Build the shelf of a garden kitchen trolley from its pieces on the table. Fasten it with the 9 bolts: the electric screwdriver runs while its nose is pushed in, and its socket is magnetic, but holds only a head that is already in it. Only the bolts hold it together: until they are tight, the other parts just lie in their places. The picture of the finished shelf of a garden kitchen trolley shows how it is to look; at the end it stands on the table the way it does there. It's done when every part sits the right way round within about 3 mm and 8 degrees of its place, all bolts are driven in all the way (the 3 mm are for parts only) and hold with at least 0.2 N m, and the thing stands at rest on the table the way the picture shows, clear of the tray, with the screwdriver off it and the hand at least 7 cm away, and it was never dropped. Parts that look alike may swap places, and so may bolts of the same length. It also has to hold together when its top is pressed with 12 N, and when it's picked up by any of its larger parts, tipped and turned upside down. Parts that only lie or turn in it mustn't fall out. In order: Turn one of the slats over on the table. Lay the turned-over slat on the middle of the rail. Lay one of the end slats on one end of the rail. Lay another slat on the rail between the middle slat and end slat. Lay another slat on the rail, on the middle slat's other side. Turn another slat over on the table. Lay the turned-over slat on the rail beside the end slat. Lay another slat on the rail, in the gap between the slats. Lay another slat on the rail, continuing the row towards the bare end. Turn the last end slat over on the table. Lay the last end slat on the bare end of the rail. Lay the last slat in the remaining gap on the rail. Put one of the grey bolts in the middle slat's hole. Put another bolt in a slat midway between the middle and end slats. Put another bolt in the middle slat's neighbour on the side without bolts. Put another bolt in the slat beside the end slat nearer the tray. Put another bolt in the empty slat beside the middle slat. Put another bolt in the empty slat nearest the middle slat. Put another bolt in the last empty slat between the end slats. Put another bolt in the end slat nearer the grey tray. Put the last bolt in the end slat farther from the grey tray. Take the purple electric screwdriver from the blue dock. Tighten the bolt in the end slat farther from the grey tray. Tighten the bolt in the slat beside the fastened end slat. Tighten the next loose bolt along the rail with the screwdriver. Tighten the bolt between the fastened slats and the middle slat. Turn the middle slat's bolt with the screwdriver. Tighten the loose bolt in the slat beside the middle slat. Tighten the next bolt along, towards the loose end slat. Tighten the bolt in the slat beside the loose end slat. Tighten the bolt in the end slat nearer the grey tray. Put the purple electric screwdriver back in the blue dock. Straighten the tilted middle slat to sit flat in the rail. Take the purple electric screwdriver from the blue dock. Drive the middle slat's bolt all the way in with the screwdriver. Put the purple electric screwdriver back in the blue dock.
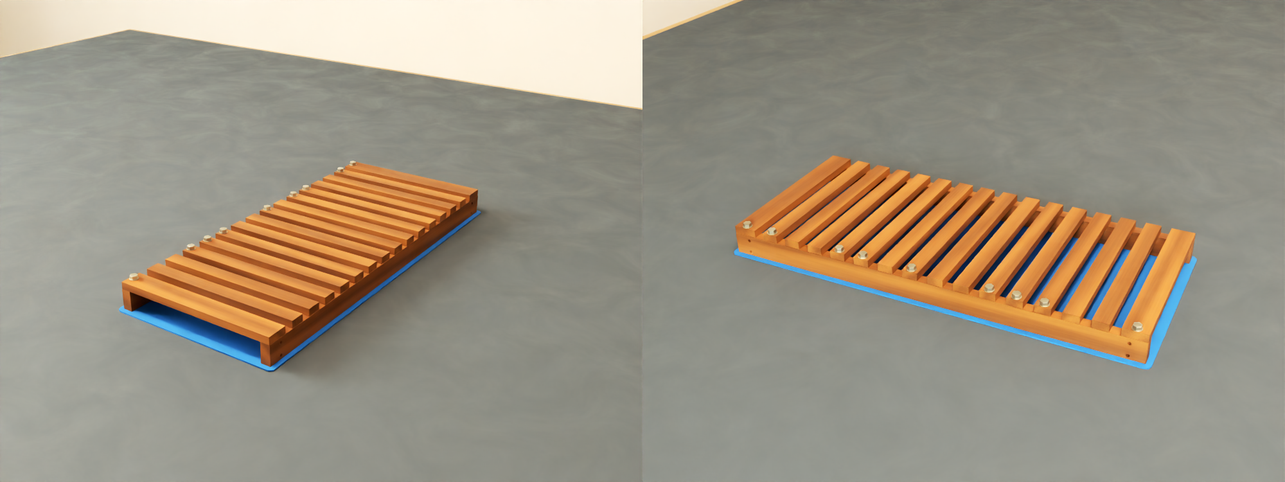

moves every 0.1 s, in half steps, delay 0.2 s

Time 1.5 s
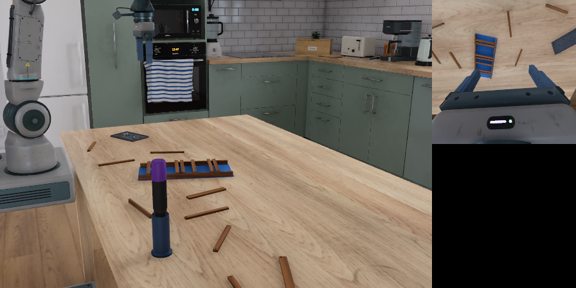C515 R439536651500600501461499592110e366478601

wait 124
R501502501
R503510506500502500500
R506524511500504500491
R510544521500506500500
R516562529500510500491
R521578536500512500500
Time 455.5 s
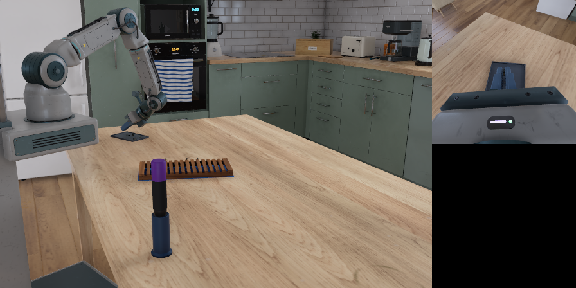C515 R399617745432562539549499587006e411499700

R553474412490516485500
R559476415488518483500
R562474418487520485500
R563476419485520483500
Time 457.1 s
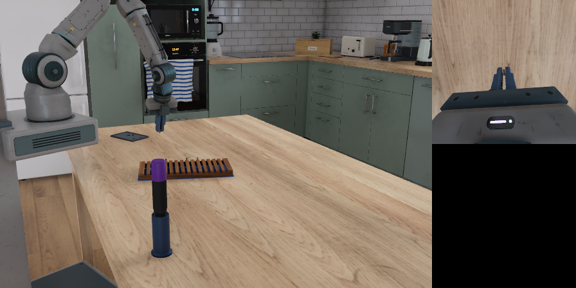C515 R449605676492597522591498542006e409475679

R534518406474524492500
R529522406476524494500
R523526406476522494500
R518526417479518493500e529536513
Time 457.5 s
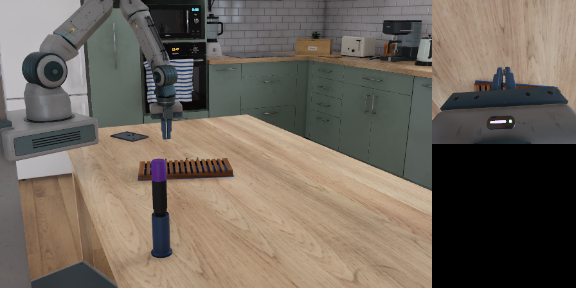C515 R457608656501600505597498526006e413479680

R513522437484514496500
R507518460489510497500
R504514479
R501508493497502500500
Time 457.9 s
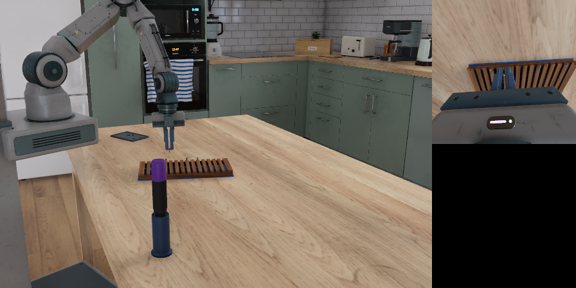C515 R460613640504600491599498513006e419486682

hold
hold
hold
hold
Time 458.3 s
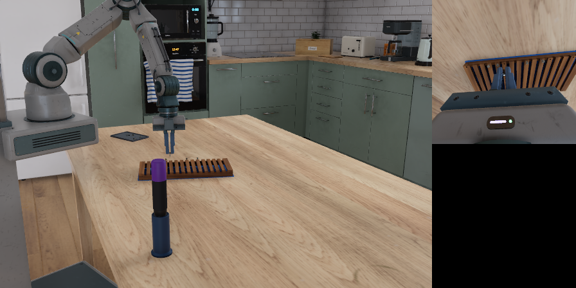C515 R460615638503599489599498512006e420487682

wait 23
R501502501
R500508503
R500514506
R500516506
R500516506
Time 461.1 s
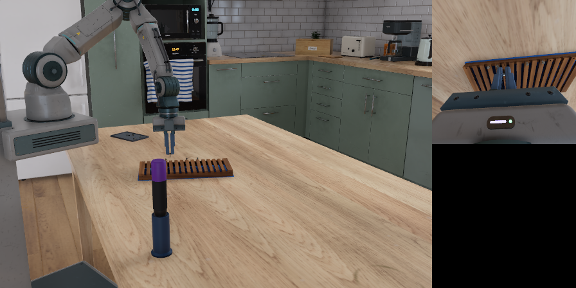C515 R460616638503599489599498512006e421488683

R499512504
R499508504
R500506503
R500504500
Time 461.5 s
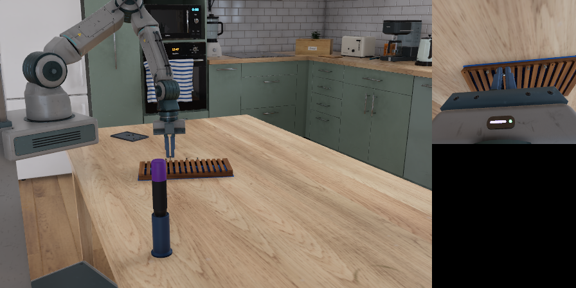C515 R460619640503599489599498512006e422490683

R500502497
R501502496499500499500
R501504496493500499500
R499502499484500499500
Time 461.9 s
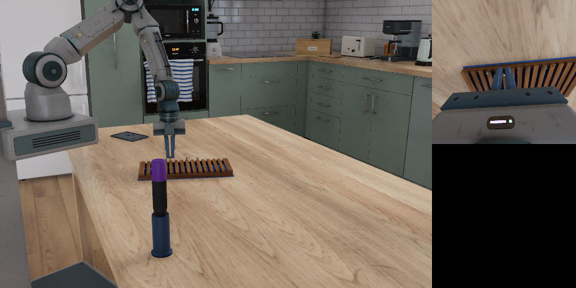C515 R460620639504599489599498512006e422490683

R499502499473500496500
R500502500466500495500
R500504500464500494500
R501504501469500495500
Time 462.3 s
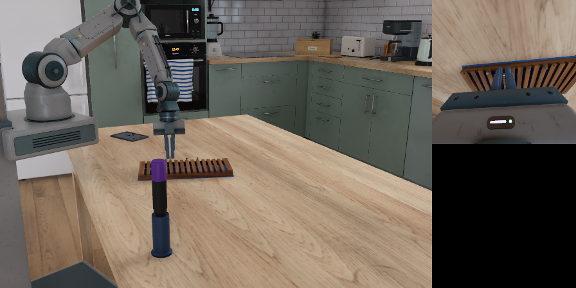C515 R460620640505596472599498512006e415498696

R501502501480500498500
R500502500493500499500
hold
hold
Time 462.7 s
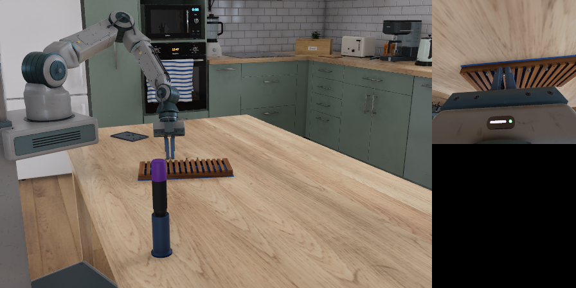C515 R460621640508590457599498512006e407509708

R500500500
hold
hold
hold
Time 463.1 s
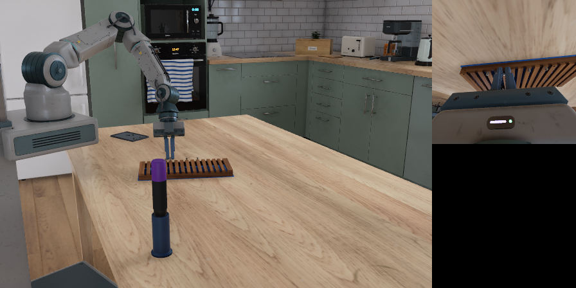C515 R460621640508590458599498512006e407509708

hold
hold
hold
R501502501
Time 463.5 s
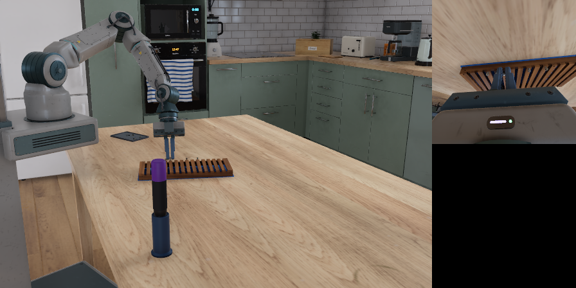C515 R460621640508590458599498512006e407509708

hold
R503504500
R501506499
R500508497
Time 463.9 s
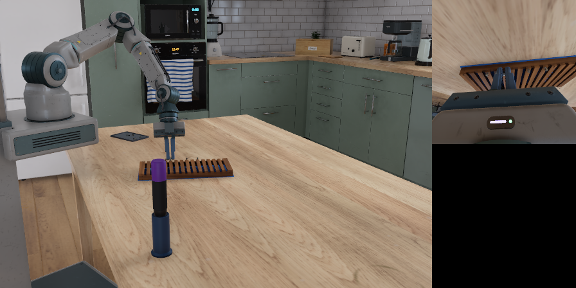C515 R461621640508590458599498512006e407509708

R497506497
R496506499
R500506500
R501506501
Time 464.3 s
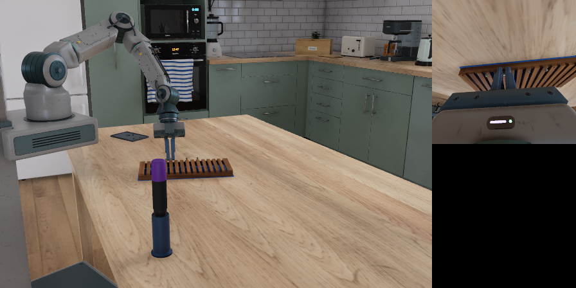C515 R460621640508590457599497513006e407509708

R500506503
R497504503
R499504501
R501504501
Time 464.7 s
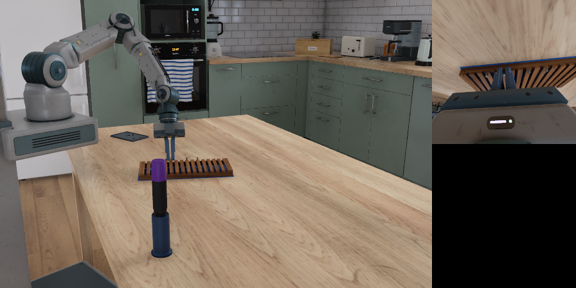C515 R460622640508590457599497512006e407510708

R503504500
hold
hold
hold
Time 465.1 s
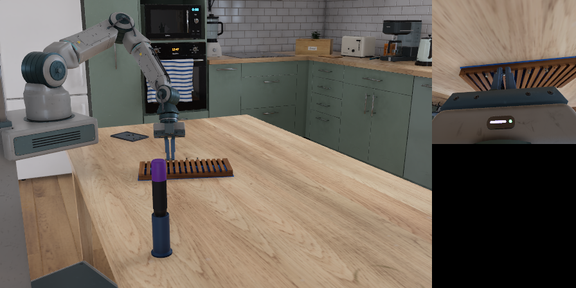C515 R460622640507590457599498512006e407510708

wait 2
R504504501
R504504501500500503500
R504502501500498508500
R503502500500498511500
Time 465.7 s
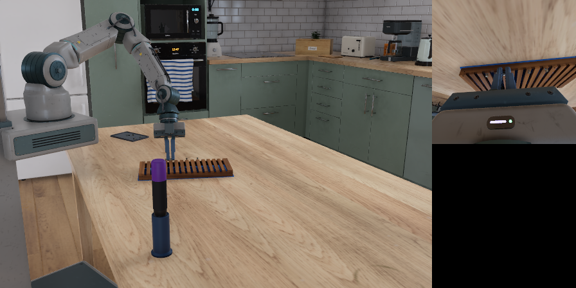C515 R460622640507590457599498512006e407510709

R503500500499500507500
R503500500499500501515
R503500500500498500504
R500500500
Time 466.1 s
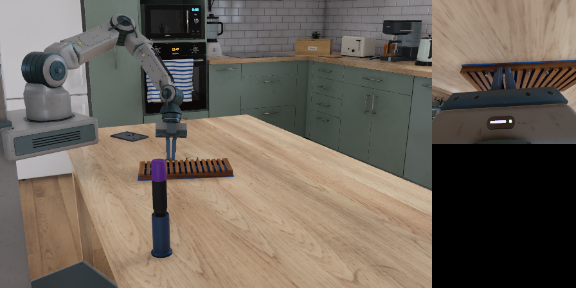C515 R461622640501590457599505512009e408512709

hold
hold
hold
hold
